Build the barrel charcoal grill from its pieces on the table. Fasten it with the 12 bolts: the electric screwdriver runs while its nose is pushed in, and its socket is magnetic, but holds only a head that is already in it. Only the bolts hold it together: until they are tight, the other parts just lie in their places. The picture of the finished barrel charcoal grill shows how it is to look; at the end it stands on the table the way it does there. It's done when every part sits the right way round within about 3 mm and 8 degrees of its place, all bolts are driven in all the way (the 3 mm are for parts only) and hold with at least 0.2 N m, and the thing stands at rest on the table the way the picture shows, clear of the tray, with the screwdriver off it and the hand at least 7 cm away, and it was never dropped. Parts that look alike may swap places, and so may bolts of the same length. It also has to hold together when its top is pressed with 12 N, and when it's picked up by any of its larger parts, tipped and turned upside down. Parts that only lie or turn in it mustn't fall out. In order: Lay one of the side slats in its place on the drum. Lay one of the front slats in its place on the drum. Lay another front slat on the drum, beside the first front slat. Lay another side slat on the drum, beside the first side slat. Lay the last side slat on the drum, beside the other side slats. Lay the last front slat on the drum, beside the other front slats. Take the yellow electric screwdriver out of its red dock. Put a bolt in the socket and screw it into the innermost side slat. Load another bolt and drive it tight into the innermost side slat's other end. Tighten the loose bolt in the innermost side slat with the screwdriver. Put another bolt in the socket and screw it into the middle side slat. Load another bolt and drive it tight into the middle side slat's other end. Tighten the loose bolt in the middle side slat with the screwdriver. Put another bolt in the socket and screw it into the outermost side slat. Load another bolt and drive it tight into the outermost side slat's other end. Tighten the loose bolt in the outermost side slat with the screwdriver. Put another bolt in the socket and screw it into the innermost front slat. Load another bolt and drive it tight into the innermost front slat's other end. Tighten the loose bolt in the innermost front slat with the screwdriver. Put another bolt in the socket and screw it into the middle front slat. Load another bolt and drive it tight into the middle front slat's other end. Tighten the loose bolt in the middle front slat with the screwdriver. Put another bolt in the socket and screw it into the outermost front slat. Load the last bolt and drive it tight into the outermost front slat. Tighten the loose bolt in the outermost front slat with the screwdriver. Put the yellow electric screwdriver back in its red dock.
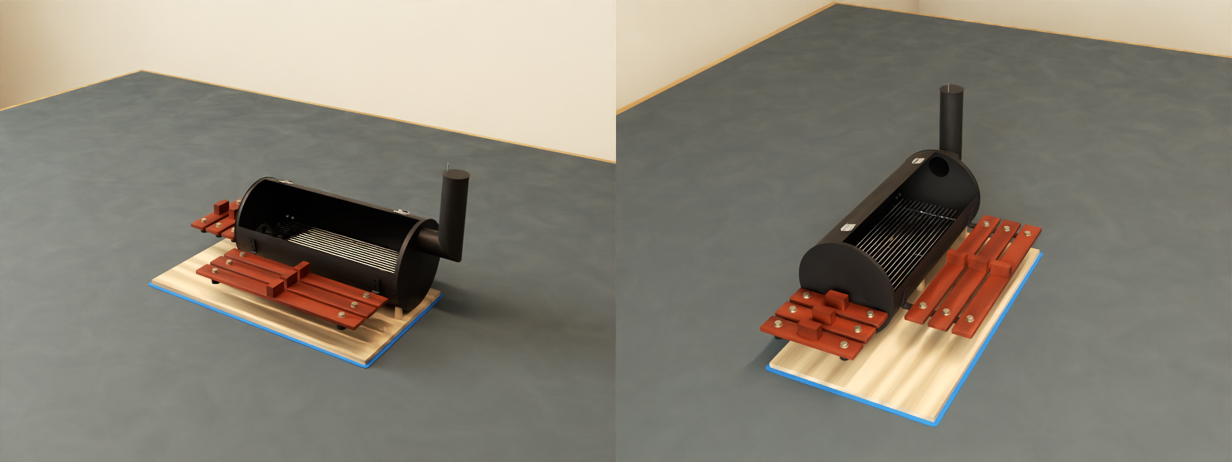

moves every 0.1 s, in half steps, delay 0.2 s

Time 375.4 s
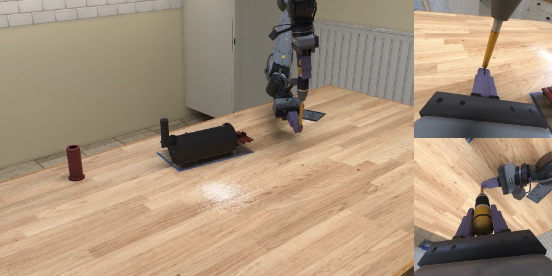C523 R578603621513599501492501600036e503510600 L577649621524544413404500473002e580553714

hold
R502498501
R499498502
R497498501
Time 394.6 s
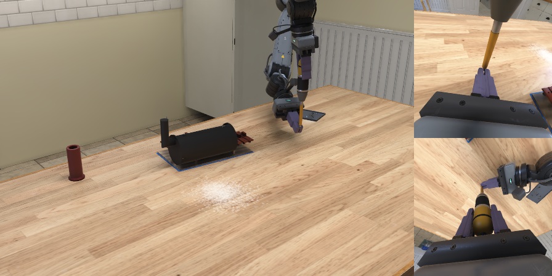C523 R578603621513599501492501600036e503510600 L577650621524544413404500473002e579553714

R503500499
R504500501
R501498503
R497498501
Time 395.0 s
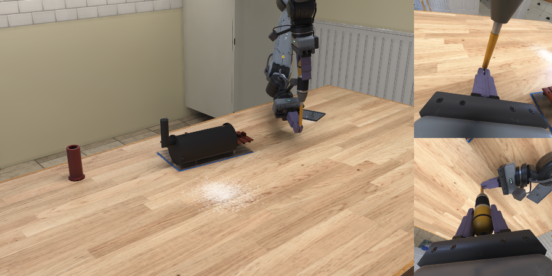C523 R578603621513599501492501600036e504510600 L577650621524544414404500473002e579553714

R494500498
R495500496
R500498496
R504498495
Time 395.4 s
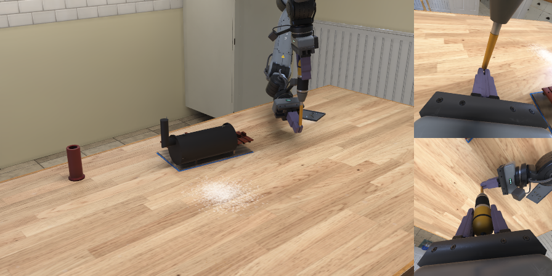C523 R577604621513599501492501600036e503510600 L577650621524544414404500473002e579553714

R505498498
R506498502
hold
hold
